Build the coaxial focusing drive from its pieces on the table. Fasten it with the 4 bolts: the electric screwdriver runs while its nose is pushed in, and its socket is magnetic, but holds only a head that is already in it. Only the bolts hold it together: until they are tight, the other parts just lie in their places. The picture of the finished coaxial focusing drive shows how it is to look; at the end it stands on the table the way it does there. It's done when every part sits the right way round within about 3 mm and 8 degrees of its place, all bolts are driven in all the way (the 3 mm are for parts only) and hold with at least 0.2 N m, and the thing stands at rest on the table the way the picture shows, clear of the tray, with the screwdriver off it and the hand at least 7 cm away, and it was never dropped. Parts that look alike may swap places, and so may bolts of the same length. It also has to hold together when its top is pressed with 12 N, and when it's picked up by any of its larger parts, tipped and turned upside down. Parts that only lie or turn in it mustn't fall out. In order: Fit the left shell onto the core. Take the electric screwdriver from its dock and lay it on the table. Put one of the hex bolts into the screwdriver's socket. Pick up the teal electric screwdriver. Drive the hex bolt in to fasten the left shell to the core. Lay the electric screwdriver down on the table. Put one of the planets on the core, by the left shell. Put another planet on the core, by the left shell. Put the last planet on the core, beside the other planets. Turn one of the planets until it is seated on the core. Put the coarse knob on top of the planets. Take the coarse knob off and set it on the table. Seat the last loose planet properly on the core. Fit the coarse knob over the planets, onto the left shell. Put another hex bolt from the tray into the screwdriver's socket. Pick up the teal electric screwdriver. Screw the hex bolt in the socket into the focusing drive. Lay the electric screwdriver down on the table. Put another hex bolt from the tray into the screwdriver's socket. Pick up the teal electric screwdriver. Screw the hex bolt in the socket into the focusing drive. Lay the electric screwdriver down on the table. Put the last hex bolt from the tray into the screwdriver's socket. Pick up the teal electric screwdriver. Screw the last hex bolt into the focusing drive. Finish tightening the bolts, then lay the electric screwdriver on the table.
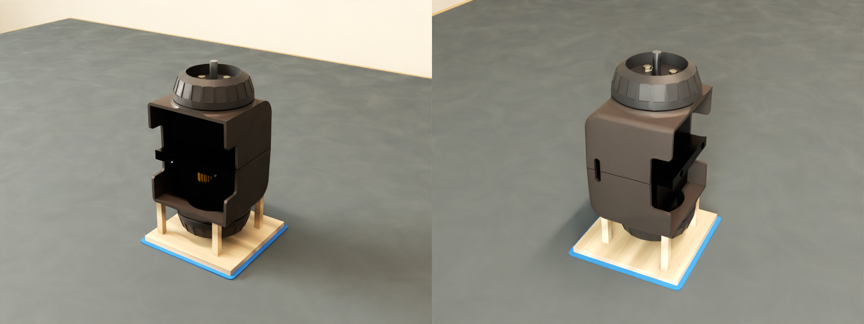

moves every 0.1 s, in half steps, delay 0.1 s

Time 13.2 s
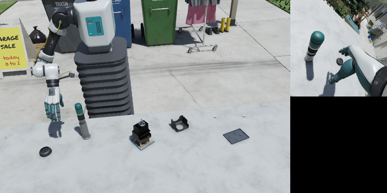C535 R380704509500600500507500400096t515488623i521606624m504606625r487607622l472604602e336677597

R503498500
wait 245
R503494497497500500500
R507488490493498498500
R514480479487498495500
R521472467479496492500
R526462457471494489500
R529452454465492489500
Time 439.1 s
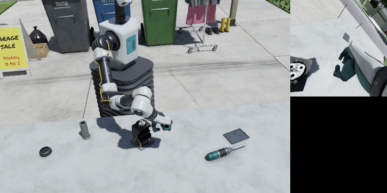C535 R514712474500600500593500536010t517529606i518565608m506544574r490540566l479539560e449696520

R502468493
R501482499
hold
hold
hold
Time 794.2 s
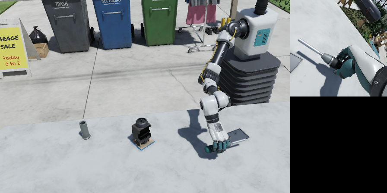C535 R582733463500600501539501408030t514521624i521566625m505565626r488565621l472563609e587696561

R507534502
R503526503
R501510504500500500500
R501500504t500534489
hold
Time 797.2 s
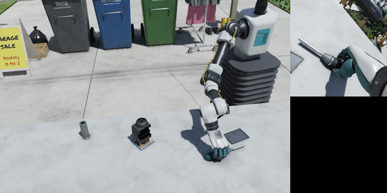C535 R584743462502600501540500408031t515520625i521567625m504566626r488565622l472563609e590698561

Rt500496499i500505500m500505499r500505500l500506500
Rt500490499i500515500m501510499r500514500l500516500
Rt500493500i500510501m500513500r500511500l500515500
Rt500497500m500509500r500509500l501512500
Rt500501500
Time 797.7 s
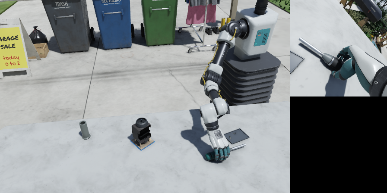C535 R584743462502600501540500408054t514511624i521580625m504579626r488578622l472579609e590698561

Rt501502500
hold
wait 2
R500484503
R500472503
R500454503
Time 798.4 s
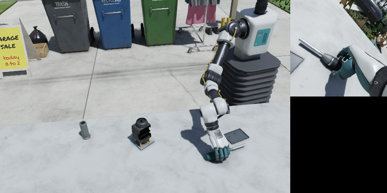C535 R584742462502600501540501408053t515513624i521580626m504581625r488581622l473583609e590698561

R503446503
R503448503
R503460503
R501476501
hold
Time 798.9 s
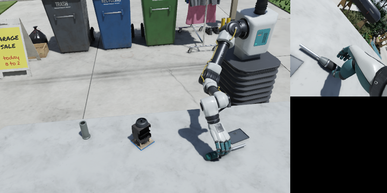C535 R584732463502600501540500408053t515513624i521580626m504581625r488581622l473583609e587696561

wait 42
Ri500501500
Rt500497501i499505501m500494498r500498500
Rt499489501i497513501m500478487r500483493l501492500
Rt500481500i496519499m501467468r501464474l504471491
Rt500480498i495519497m502473460r502464456l506457470
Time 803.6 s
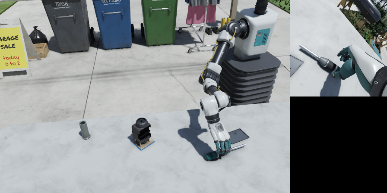C535 R584732462502600501540500408057t515506625i519590627m504564617r488569617l473577610e587695561

Rt501486498m502486469r502480455l504469457
Rm501496484r500495472l502488462
Rm500498493r500500489l500499481
Rt500499500i500501500m500500495r500500497l501500496
Rm500500496l500500498
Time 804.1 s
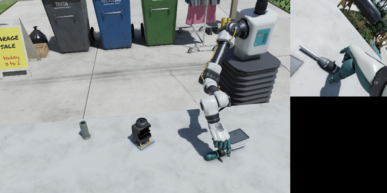C535 R584732462502600501540500408071t516488623i515605624m506543577r489540567l478539562e587695561

Rl501500498
hold
R503496506t500509502i500494502
R508498514500494500500t500514502i500488502l500500499
R517500528500488500500t500514501i500488501
R529504544499478501500i500489497
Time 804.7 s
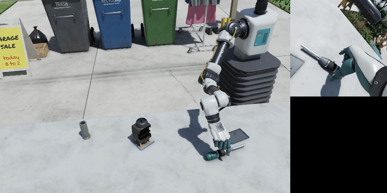C535 R585732464502600501542500409058t515497625i515596626m506543574r490540566l479539560e587696561

R540504558499472501500i500491491
R547508571499466501500i501488482
R551508579499464501500t500500497i501490485
R548508576500464500500t500505493i501490492
R544508568500466500500t500511485i501490498
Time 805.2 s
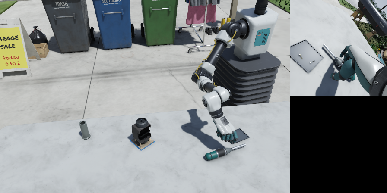C535 R594734478500600500563500422041t516504624i516577608m506543574r490540566l479539560e579700573

R536508554500474500500t500511484i501488500
R528510539500480500500t500509488i501488500
R516514523t501509495i501495500
R508518512t501511499i500496500
Rt501510500i500498500
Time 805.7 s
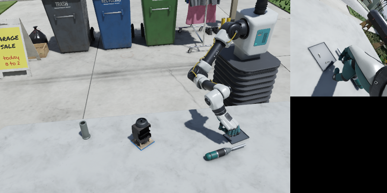C535 R601738488500600500575500434017t516521607i518563608m506543574r490540566l479539560e574701581

Rt501510500
Rt500499499i501496499r500500499
Rt501504497i502491496m500500498r500500497l500501498
Rt501510494i503487492m500500497l501500497
R501496501500498500500t501513494i502489493m500500497r500500497l501500497
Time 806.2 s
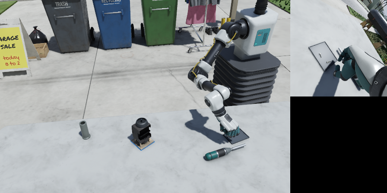C535 R601739488500600500575500434003t518531605i519555606m506543573r490540565l478539558e575702581

Rt501508497i500496498m500500497r500500497l501501497
Rt499496504i498511506m500500503r500500502l500500502
Ri498510505m500500502r500501503l500500504
Rm500500502
Rm500500501r500500502
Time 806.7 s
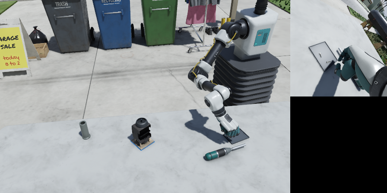C535 R601739488500600500576500435002t517535606i519559607m506543573r490540565l479539559e575702581

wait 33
R501498504
R505506506500498500500
R512516510499494499500
R519528515499488499500
R522534518499486501500
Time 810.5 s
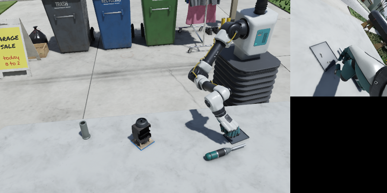C535 R602741489500600500577500436003t517534606i518560608m506543574r490540566l479539560e576702581

R516532515499488501500
R511524509
R505518506500498500500
R504514504
R503508503
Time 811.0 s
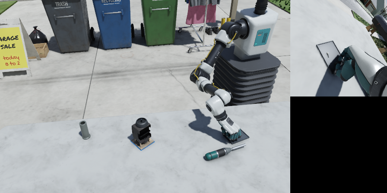C535 R605748491500600500581500442003t517534606i518560608m506543574r490540566l479539560e579706583

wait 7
R501498501
R501500501
R501502501
R500504503
hold
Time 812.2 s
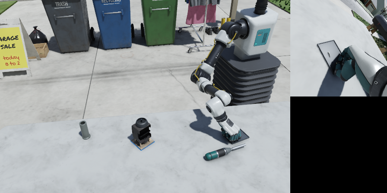C535 R605750491500600500581500442003t517534606i518560607m506543574r490540566l479539560e580707583

R500504503t501500501i500500501
hold
hold
hold
Ri499501502
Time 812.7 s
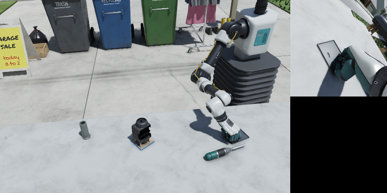C535 R605750491500600499581499442003t518534606i518560607m506543574r490540566l479539560e580707583

hold
hold
hold
hold
Rt500501499i500499500
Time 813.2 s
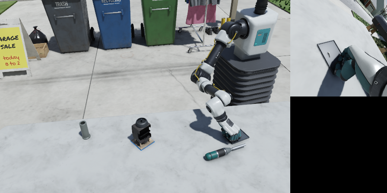C535 R605750491500600499581499442002t518534606i518559608m506543574r490540566l479539560e580707583

Rt500504498i501496498m500500498r500501498l500500498
Rt500507497i501493497m500500497r500500497
Rt500507497m500500497r500500497l501500497
Rm500500497r500500497
Rt500503499i500499500m500500497r500500497l501501497
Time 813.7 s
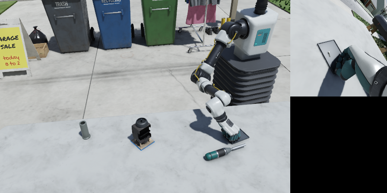C535 R605750491500600500581500442000t518539604i519554605m506543571r490540564l479539558e580707583

Rt501504499i501497500m500500497r500500497
Rt501503499m500500497r500500497l500500498
Rt501507496i501494497m500500497r500500497l500500498
Rt501511493i501491494l500500498
Rt501512493m500501498r500501498l500501498
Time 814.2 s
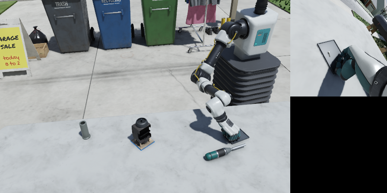C535 R605750491500600500581500442000t518539605i520553605m506543566r490540559l479540554e580707583

Rt501513493i501489494m500501498l500501498
Rt501510496i500491496
Rt501508497i499492497m500501500r499502499
Ri500493496
Rt502505498i501495497m500500501r500501501l500500501
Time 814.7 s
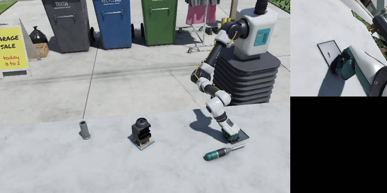C535 R605750491500600499581499442000t517541604i519553606m506544564r490541557l478541551e580707583

Rt502503499i501497498m500500502
Rt501500501i500499500m500499503r500499503l501499503
Rm500499504r500499503
Rr500499503l501499503
Ri500498499m500500503
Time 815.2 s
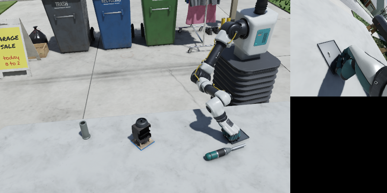C535 R605750491500600499581499442000t517540604i519553606m506544567r490541560l479540554e580707583

Rt501501500
Rr500500501
hold
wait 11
R501500501
R501486501
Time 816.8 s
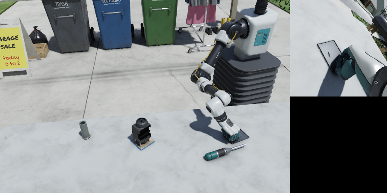C535 R605750491500600499581499442000t518540605i519553606m507543570r490541562l479540556e580707583

R504468499500498500500
R514452492500492500500
R531448480500486500500t500502500i500497498
R550454462500478500500i501496498
R566462445500470500500t501503499m500500499r500500499
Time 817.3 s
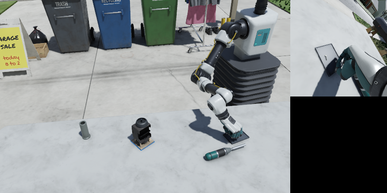C535 R608743490500600500584499446000t518540605i519553606m507543570r490541562l479540556e581706579

R581476431501462501500t500504498i501495497l500500499
R586492429501460501500t501505498i501494497
R583508434499462501500t500506498i501494496m500500499r500500499
R572520442499466501500t501506497i502493495r500500499
R557528456499472501500t501507497i502492495m500501498r500501498l500501499
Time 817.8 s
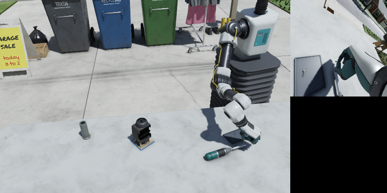C535 R625740474501600501596500471000t518540606i519553607m507543569r490541561l479540555e606702556

R542532466499480501500t501508496i501491494
R526530481499488501500
R516524491499494501500t502509495i498491494m500500499l500500499
R507520499i501490493r500500499
R503518503t502510494i502489492m500500499l500500499
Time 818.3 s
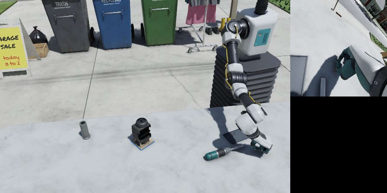C535 R635747466500600500599500487000t518541606i519553608m507544567r490542559l479541554e620689544

R501512504500500500500t502511494m500500499r500500499
R500504503i502488491m500500499r499501499
Rt502512494m500500499r499501499l500501499
Rt502512493i502487490m500500499r500501498
Rt502513493m500500498
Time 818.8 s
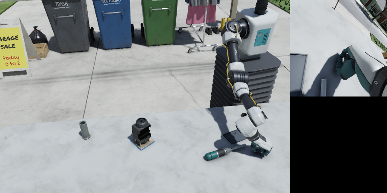C535 R635750466500600500599500488000t518541605i520553607m507544565r490543558l478541553e621687542

Ri503486490l500500499
Rm500501499
Ri503486489
hold
hold
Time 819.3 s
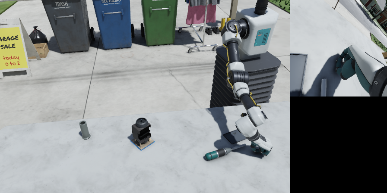C535 R635750466500600500599500488000t518541605i519553608m507545563r490543556l478542551e621687542

hold
hold
Rt502511494i503488491
Rt501505498i501494497
Rt500499500i500501500
Rt500497500i500503500
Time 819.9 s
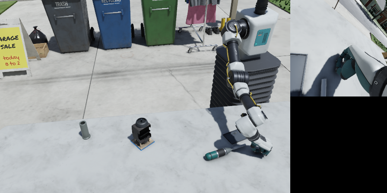C535 R635750466500600500599500488000t518541605i519553608m507545563r490543556l478542551e621687542

Rt500495500i500505500
Rt500493501i499508500m500499504r500499502l501498502
Rt500496501i499508501m500500506r500497504l501498503
Ri498507501m500500506r500498506l501498506
Rt499499500m500500506
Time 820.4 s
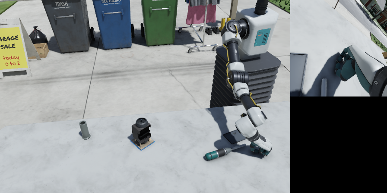C535 R635751466500600500599500487003t518534606i519560607m507545567r490541558l479540553e621687542

Rm500499505
R501496504i499502501m500500502r500500502l500500502
R501484504i499501502m499500502r500500502l500500502
R501468504m499499501r500500502
R500460503499508501500i500498500m500499501r500500502
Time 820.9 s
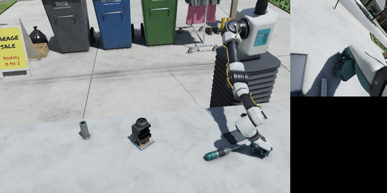C535 R635750466500600501599500487006t517533606i518564608m506544573r490540564l479539559e621687543

R501464504500514500500i500497499
R501478507500524500500
R503486506500532500500i500498499
R501492507500540500500
R501492507500542500500i500499500
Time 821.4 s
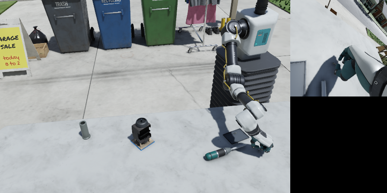C535 R635744466500600500596501474004t517533606i518561608m506543574r490540566l479539559e618696548

R501492507500544500500
R503492506500544500500
R501494504500542500500
R501494504499542501500
R503494506499542501500
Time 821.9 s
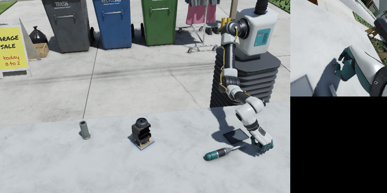C535 R635743467500600501581501441004t517534606i518561608m506543574r490540566l479539559e616705557

R504492507499542501500
R501492507500542500500
R500492506500542500500
R500494506500544500500
R501494504499544501500
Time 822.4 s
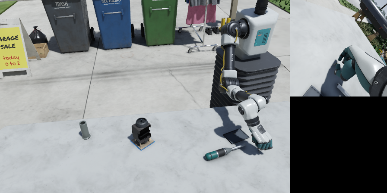C535 R635742468500600501556501417004t517534606i518561608m506543574r490540566l479539559e619711564

R503494506499544501500
R503492506500542500500
R501492507500542500500
R500492506500542500500
R501494504500542503500
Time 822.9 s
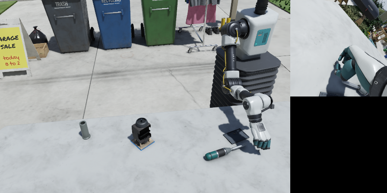C535 R635741469500600500523500403004t517534606i518561608m506543574r490540566l479539559e625715568

R501492504500542503500
R503492506500544500500
R501492504500544500500
R500492506500544500500
R501492504500542503500
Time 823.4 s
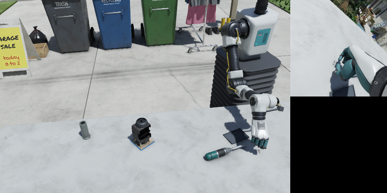C535 R634740470500600500487500401004t517534606i518561608m506543574r490540566l479539559e633715570

R501494507500542503500
R503494506501542501500
R501494507500542500500
R501492504500542500500
R500492506499544501500
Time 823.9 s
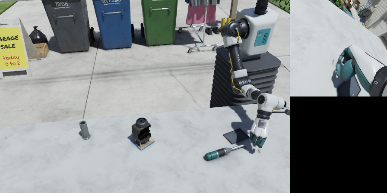C535 R634739470500600501453500411004t517534606i518561608m506543574r490540566l479539559e640714569

R501492504500544500500
R500492506500542500500
R500494506500542500500
R501494507501542501500
R503492506501544501500
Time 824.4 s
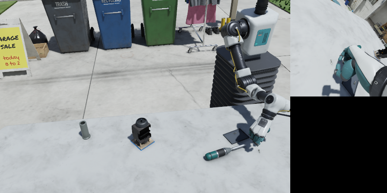C535 R634739471500600500426500433004t517534606i518561608m506543574r490540566l479539559e644710566

R501492504500542500500
R501492504499542501500
R501494504499536501500
R501496504501528501500
R501506504500518500500
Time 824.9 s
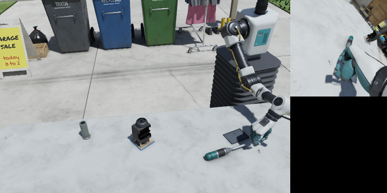C535 R634738472500600500407500463004t517534606i518561608m506543574r490540566l479539559e648705560

R500514503500510500500
R501514501
hold
R503496503500500500500
hold
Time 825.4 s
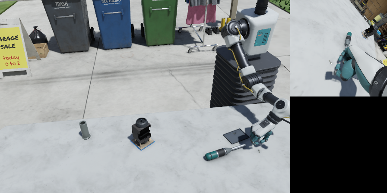C535 R634740472500600500404500471004t517534606i518561608m506543574r490540566l479539559e648703559

hold
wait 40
R500500500500502500500
R500508494500506500500
R500516489500512500500
R504526483499518499500
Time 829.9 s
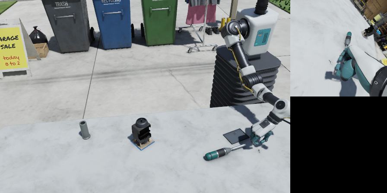C535 R634741472500600501404500472004t517534606i518561608m506543574r490540566l479539559e648703558

R502528482499520499500
R501528486500518500500
R500522492499512501500
R501520499
R501514501
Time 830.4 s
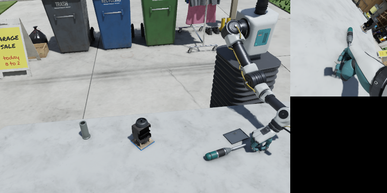C535 R634748468500600500401500486004t517534606i518561608m506543574r490540566l479539559e649695551

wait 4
Ri500499500
hold
hold
hold
R503498503
R503500503
R503502503
hold
R503504503
hold
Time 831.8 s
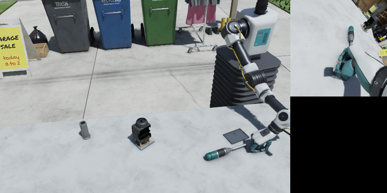C535 R634751468500600500401500486003t517534606i518560607m506543574r490540566l479539559e649695551

hold
hold
Ri500500501
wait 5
Rt501502500i500499500
Rt501506498i501495498m500500498r500500498l500500498
Rt501510496i501491496m500500497r500500497
Rt501509496i502491496m500500497l501500497
R503500503i501494498m500500497r500500497
Rt501505497i501495498m500500497r500500497l501501497
